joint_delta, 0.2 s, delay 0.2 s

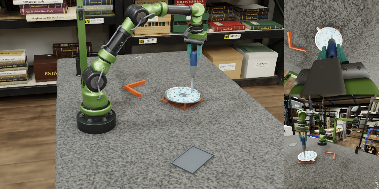R joints -10 32 12 66 -32 94 -60, 489 155 992, 5 6 -100, 79 -61 0, 34. Camera -90 -1337 1534, 19 88 -43, 98 -21 1

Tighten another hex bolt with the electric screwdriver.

R500500499503500499500466
